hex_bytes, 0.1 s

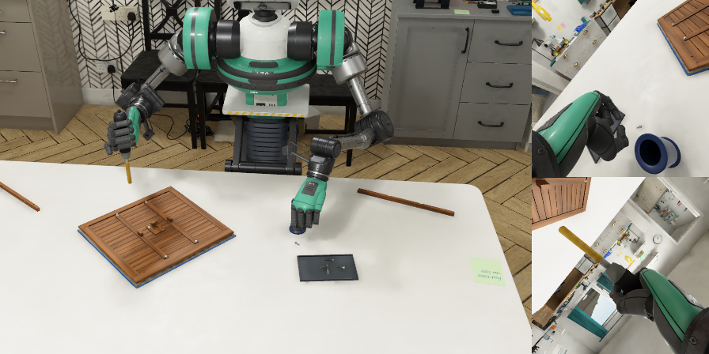R -425 743 1338, -83 5 -56, 56 11 -82, 0, tips 36 65 102, 20 38 69, 6 35 70, -9 30 66, -21 29 64. L 93 963 1279, 0 100 1, 46 -1 89, 2, tips 17 -34 106, 18 -60 108, 6 -43 74, -10 -40 66, -21 -39 59. Base. Camera 1027, 0 53 85, 100 0 0

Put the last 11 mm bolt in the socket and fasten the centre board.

800800800800800800FFF8008008008008008008008008008008008008008008008187FC84B8047F18A9FB0800800800800800800800800800800800800800800800800800800
